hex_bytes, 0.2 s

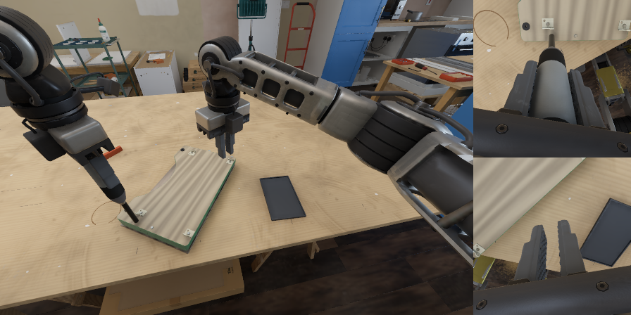R -27 292 351, 0 100 0, 75 0 66, 14. L -241 247 226, 1 100 0, 83 0 -56, 32. Base. Head 4 42. Camera 451, 0 67 74, 100 0 0

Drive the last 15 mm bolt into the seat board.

800800800800800800E118007FB802800800800FFF800800800800800
